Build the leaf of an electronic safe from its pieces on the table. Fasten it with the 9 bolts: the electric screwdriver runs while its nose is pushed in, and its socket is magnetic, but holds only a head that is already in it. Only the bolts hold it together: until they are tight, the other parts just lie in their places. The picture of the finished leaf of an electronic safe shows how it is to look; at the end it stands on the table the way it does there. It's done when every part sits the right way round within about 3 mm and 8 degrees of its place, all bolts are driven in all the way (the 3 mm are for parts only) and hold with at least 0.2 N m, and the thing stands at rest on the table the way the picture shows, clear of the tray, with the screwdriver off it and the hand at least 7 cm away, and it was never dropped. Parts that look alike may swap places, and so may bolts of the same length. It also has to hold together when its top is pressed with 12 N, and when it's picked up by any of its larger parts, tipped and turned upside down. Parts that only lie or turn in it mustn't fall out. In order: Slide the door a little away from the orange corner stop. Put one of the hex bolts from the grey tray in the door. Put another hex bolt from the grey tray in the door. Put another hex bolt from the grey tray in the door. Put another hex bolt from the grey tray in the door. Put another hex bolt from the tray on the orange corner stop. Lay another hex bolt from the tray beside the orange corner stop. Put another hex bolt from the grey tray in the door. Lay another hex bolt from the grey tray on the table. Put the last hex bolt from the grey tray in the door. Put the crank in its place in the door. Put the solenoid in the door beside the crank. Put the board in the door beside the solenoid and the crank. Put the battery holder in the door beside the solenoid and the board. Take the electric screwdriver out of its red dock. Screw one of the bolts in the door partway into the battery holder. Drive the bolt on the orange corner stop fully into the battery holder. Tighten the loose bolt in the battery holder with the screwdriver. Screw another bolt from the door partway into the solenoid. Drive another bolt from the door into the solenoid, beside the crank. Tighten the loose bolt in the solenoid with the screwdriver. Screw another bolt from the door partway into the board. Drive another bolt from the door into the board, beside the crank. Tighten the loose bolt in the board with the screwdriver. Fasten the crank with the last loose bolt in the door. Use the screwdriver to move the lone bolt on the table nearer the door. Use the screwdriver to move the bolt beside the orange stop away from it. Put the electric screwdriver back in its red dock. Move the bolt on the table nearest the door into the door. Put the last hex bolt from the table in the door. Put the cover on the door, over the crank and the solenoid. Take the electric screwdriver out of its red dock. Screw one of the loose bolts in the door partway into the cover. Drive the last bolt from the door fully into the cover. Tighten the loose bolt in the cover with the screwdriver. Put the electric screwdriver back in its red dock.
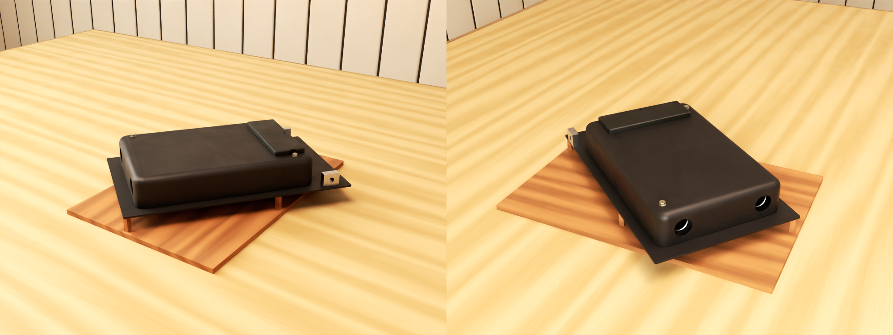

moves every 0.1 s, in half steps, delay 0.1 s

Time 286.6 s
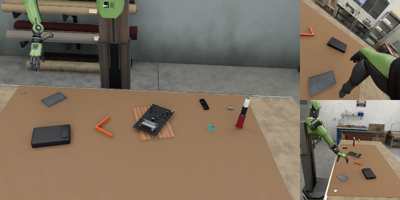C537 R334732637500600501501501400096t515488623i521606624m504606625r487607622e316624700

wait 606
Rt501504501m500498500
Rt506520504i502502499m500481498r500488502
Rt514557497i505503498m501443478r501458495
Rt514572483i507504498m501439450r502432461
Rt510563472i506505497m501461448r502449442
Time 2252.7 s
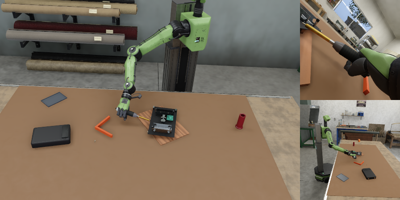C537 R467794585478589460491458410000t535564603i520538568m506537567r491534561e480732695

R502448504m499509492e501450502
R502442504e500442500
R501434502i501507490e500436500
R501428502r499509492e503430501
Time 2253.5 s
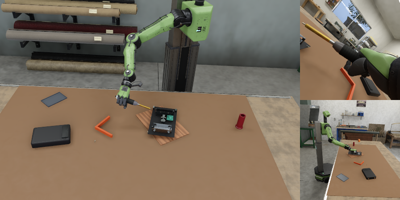C537 R467770585478589460491457410000t535564603i520538568m505537567r491534560e478709694

R501420506e528428506
R501422506e533434508
R502426508e538442510
R502432508i500507490e542450512
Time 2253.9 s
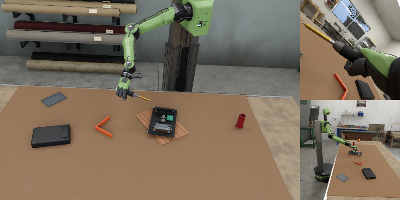C537 R467754584478589460491458410000t535564603i520538568m505537567r491534561e475692693

R500440509e544460516
R500448509e545470518
R500456509e547480517
R500466509m500510492e544490516
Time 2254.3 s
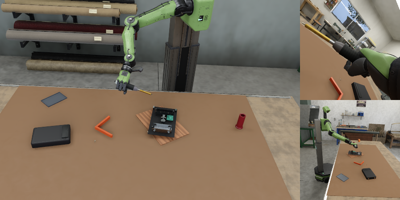C537 R467743584478589461491458410000t535564603i520538567m505537567r491534561e475680693

R500478509e543498514
Re539506511
Re535508507
Ri501507490e527506504
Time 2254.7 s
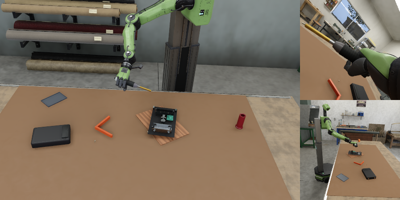C537 R467739585478589460491458410000t535564603i520538568m505537567r491535561e477678694

hold
hold
hold
B500500502
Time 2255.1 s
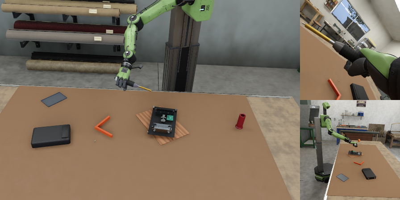C537 R467739585479589460491458410000t535564603i520538568m505537567r491535561e481679695

R508496498 B500500507
R521496494497498499500 B500500515
R538496486497496499500 B500500525
R550496480496494502500 B500500534
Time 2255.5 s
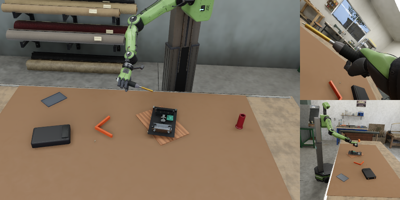C537 R474739581480589458495457410000t535564603i520538568m505537567r491535561e484681690

R555498477496492502500 B500500542
R555500481496494502500r498509493 B500500550
R552500484496494500500 B500500557
R550498487496494499500 B500500563
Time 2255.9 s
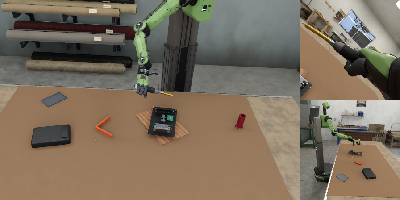C537 R503739567485587454508454411000t535564603i520538568m505537567r490534561e495686680

R547498490 B500500569
R546498493498496500500 B500500574
R542498496498496500500r500510493 B500500579
R536498499498496500500 B500500582
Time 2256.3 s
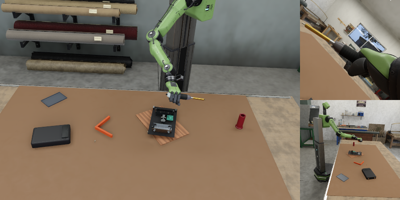C537 R550740553496586449528452417000t535564603i520538567m505537567r490534561e516691664

R532498501 B500500585
R524498503500498500500 B500500586
R518498507 B500500588
R510498505 B500500588
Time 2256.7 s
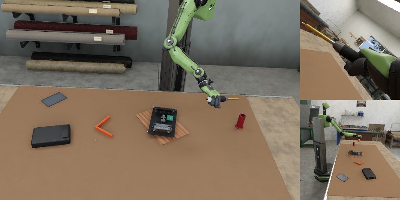C537 R613740553511586449551452429000t535564603i520538568m505537567r490535561e551695648

B500500586
R497498503r499509492 B500500583
R489496501i501507490 B500500580
R482496498 B500500577
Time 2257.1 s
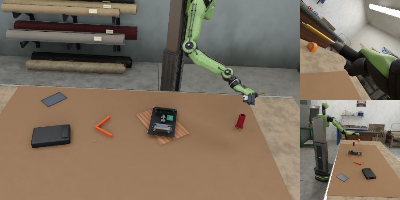C537 R661740566522586453567452443000t535564603i520538567m505537567r490535561e577695643

R476496494503500499500 B500500572
R471496490503502499500 B500500566
R468496484504504500500m501509491 B500500559
R463496479 B500500553
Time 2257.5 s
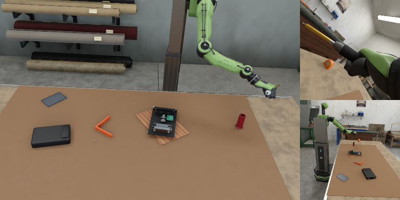C537 R693740582531586459576452457000t535564603i520538567m505537567r490535560e595692642

R460496477503504502500 B500500545
R457496473503504502500 B500500537
R458496469503504502500r499510493 B500500528
R456496466505506504500i501507491 B500500520
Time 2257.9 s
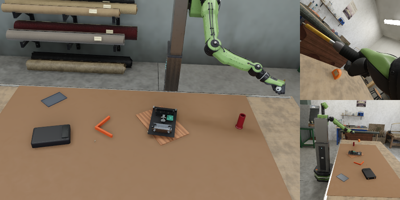C537 R705739590534587463580453463000t535564603i520538567m506537567r490534560e602688640

R455496464505506504500m500510492 B500500511
R454496464504506504500
R459496468504506504500
R470496476503506503500m499509492
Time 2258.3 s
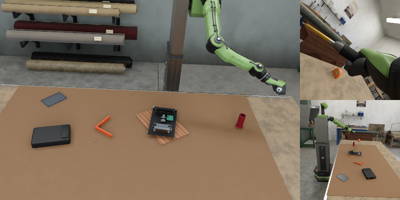C537 R703739587531588465581456462000t535564603i520538568m506537567r490535560e603681637

R482498487
hold
hold
hold
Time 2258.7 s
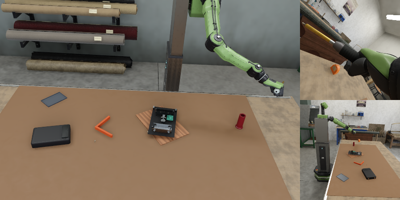C537 R699739583529589465581458459000t535564603i520538568m505537567r490535561e601678635

hold
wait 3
B498500500
B493500500
B485500499
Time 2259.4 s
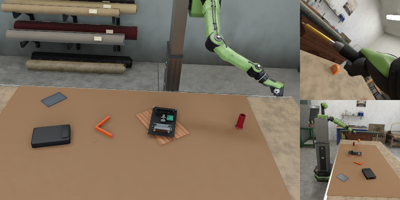C537 R699739583529589465581458459000t535564603i520538568m505537567r490535561e601678635

R494496500m500510492 B476500499
B467500499
R492494500 B459500498
R493494499 B452500498
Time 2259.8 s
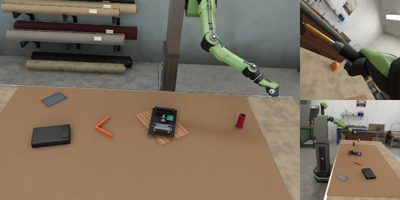C537 R690739583529589465581458459000t535564603i520538568m505537567r490535561e592679635

R493496499r500510493 B446500497
Rm501509492 B440500497
B435500497
R494496500 B430500497
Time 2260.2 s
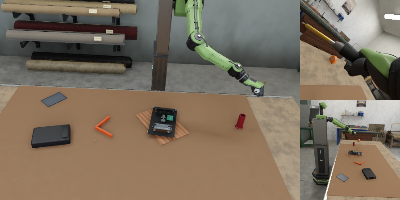C537 R666739581529589465581458459000t535564603i520538568m506537567r491535561e569678635

B428500497
Rr499510493 B426500496
Rm500509492 B425500497
B426500496
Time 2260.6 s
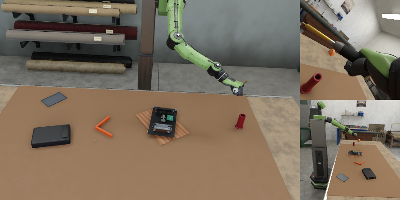C537 R635739580529589465580458458000t535564603i520538568m506537567r491535561e539678635

Ri500507490m499509492 B427500497
R497496503502502501500 B430500497
B433500497
R500498503r498509493 B438500497
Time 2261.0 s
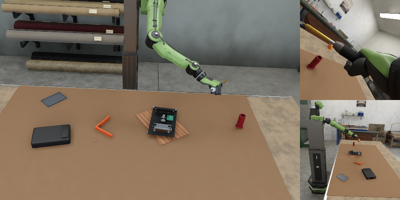C537 R603739580528589465580458457000t535564603i520538568m505537567r491535561e508678635

B443500497
Ri501507490 B450500498
R503498503 B457500498
R505498504 B465500498
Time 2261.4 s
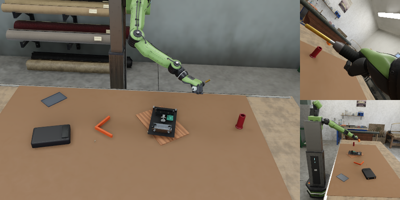C537 R578739580528589464579458456000t535564603i520538568m505537567r490535561e483678635

B473500498
R503500505m500509491r500510493 B481500499
R506500505500498500500 B490500500
R503500503 B497500495
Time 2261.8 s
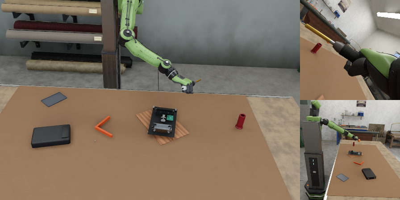C537 R565739580528589464579458456000t535564603i520538568m505537567r490535561e470678636

R489500491502502501500 B501500482
R460500470505508504500 B501500463
R432500448506512505500 B500500447
R417500445506514505500m501509492 B500500437
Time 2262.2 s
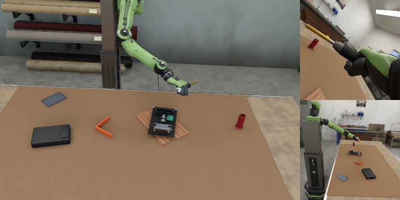C537 R554739572524590463577459450000t535564603i520538568m505537567r491535561e463676634

R429502458507512505500 B500500435
R462500481503508502500r499509492 B500500441
R503496504502500501500 B500500453
R541492521498494499500 B500500470
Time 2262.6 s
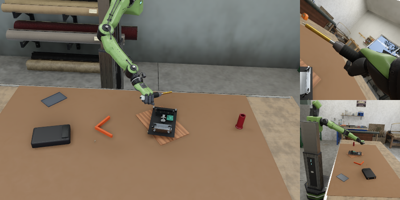C537 R501740550511592462561463430000t535564603i520538567m506537567r491535560e435670634

R571492533495488497500i501507490
R585494540493486495500m500509492
R576494535495488496500
R551496524497494497500
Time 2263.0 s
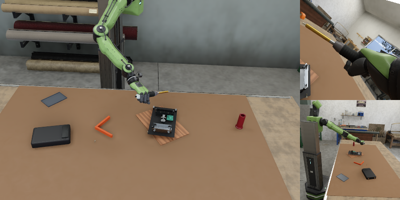C537 R505739554514590459562460433000t535564603i520538567m506537567r491535560e434675636

R523496512498496499500r499510493
Rm499510492
hold
hold
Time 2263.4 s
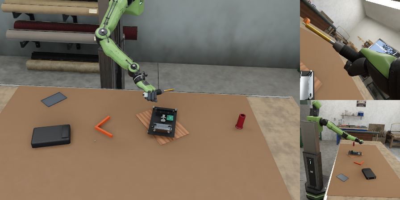C537 R512739557517589457564458436000t535564603i520538567m505537567r491535560e436679637

hold
hold
hold
hold
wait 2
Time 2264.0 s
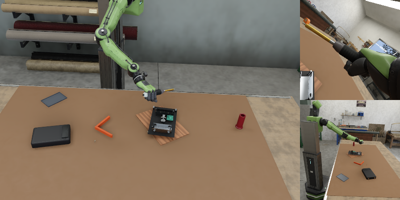C537 R512739557517589458564458436000t535564603i520538567m505537567r490535560e436679637

hold
Rm500509492
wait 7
Rm501509492
hold
hold
hold
hold
Rm500509492
hold
hold
hold
Rm499509492
hold
hold
hold
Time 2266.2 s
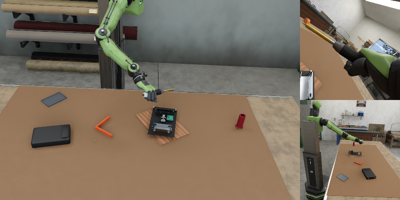C537 R512739557517589458564458436000t535564603i520538567m505537567r490535560e436679637

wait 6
Rm500509492
hold
hold
hold
hold
hold
Rm501509492
hold
hold
hold
R505498504497496503500
R512500507492490508500
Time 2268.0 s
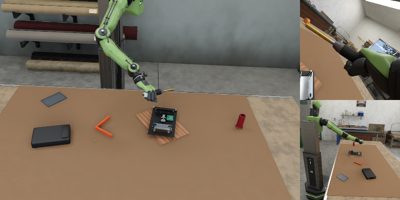C537 R513739557516589457565458437000t535564603i520538567m506537567r490535560e436679637

R515502511491486511500m500509492
R516502514489484510500
R520502515486480511500
R524502519483476514500m499509491
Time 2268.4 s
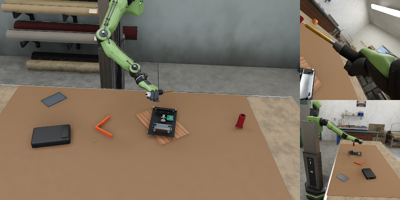C537 R516740559514586451575458449000t535564603i520538567m506537567r490535560e438681638

R528504521479474517500
R532504523478474516500
R532502523478474516500
R532500523476474516500
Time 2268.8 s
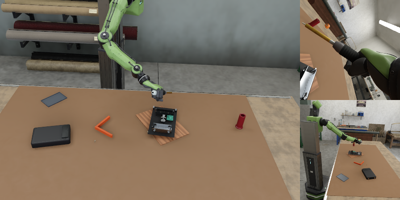C537 R523741562514579440588462471000t535564603i520538567m505537567r490535560e440686640

R532496523475474513500
R532496523475474513500m500510492
R532494523473474512500
R533492523473476512500
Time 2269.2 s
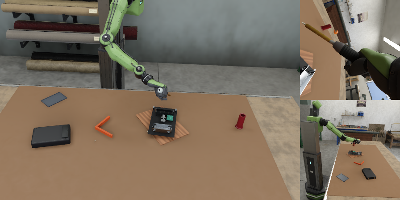C537 R529740565518569430594467492000t535564603i520538567m505537567r490535560e442689642

R534490522471478511500
R533490523471478511500
R534486522470478509500
R535486524470480509500
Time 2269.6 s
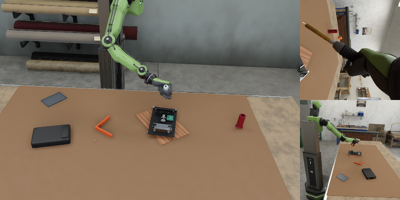C537 R536738569525554420596476514000t535564603i520538567m505537567r490535560e445692644

R535482524470480509500
R536478527468480508500
R536478527466482507500
R536478527466484507500
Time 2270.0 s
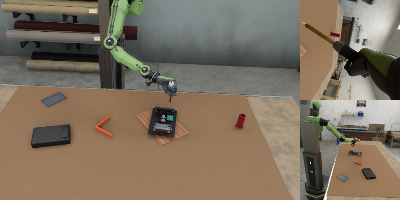C537 R544734573534536413594487532000t535564603i520538567m505537567r490535560e447696646

R535480524466484507500
R532484523465486504500
R527504518470490504500
R520526513475494502500
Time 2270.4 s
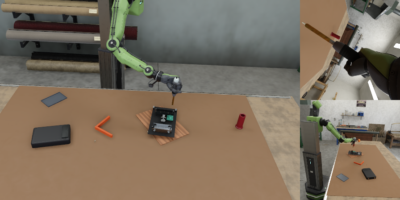C537 R552730577542515411590500543000t535564603i520538567m505537567r490535560e451699649

R513540510487498501500r499510493
R506542507496500500500
R500528504
R498512504
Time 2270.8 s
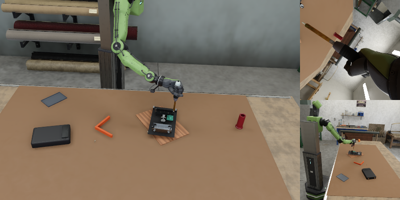C537 R555738579543507410590505544000t535564603i520538567m505537567r490535561e458704653

hold
Rm501510492
hold
Ri500507491
hold
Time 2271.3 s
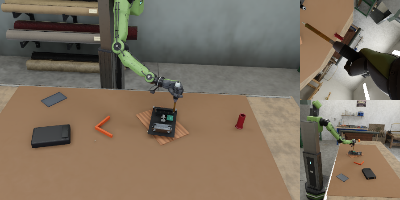C537 R555739579543507410590505543000t535564603i520538567m506537567r490535561e459705654

hold
Rm500509492
hold
Rm499509492
hold
R499498502500500500500
hold
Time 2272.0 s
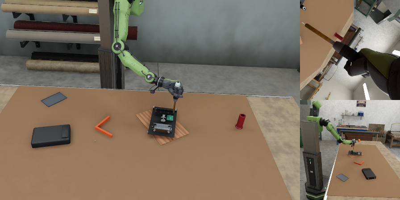C537 R554739579543507410590505543000t535564603i520538568m505537567r490535561e459705654

Ri501507490
hold
hold
hold
hold
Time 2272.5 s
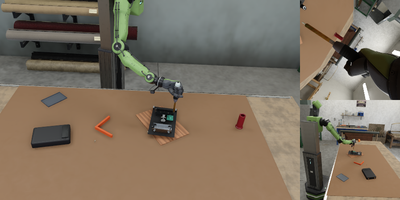C537 R555739579543507410590505543000t535564603i520538567m505537567r490535561e459705654

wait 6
Rm501509492
hold
hold
Ri501507490
hold
Rm500509492
hold
hold
Rm499509492
hold
Rr499509492
hold
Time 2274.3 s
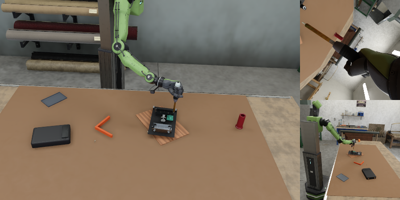C537 R555739579543507410590505543000t535564603i520538567m505537567r490535561e459705654

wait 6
Rm500509492
hold
hold
hold
Rr499510493
hold
hold
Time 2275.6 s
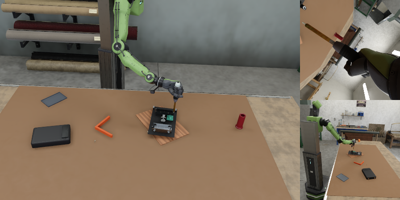C537 R555739579543507410590505543000t535564603i520538567m505537567r490535560e459705654

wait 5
Rm501509492
hold
hold
hold
Ri501507491
Rm500509492
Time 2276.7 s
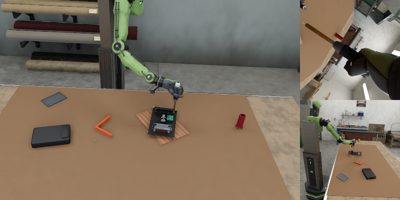C537 R555739579543507410590505543000t535564603i520538567m506537567r490535560e459705654

hold
hold
Rm499509492
hold
hold
Rr500510493
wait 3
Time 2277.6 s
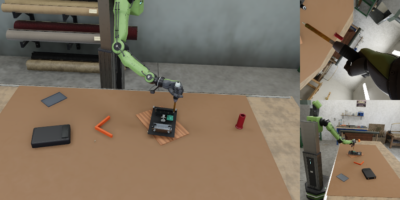C537 R555739579543507410590505543000t535564603i520538567m505537567r491535561e459705654

hold
hold
Rr499510493
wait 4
Ri500507490r498509493
hold
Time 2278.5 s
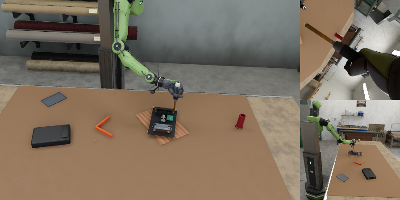C537 R555739579543507410590505543000t535564603i520538567m505537567r491535561e459705654

Rm500510492
hold
hold
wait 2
Rr500510493
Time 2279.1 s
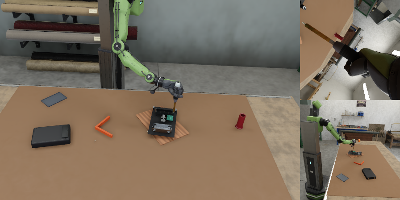C537 R555739579543507410590505543000t535564603i520538567m505537567r491535561e459705654

hold
Rm501509492
Ri501507491
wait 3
Rm500509492
Rr499509492
Ri501507490
Rm499509492
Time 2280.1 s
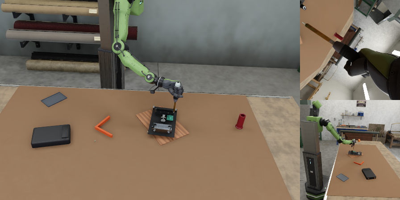C537 R555739579543507410590505543000t535564603i520538568m506537567r491535560e459705654

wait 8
Rr499510493
hold
hold
hold
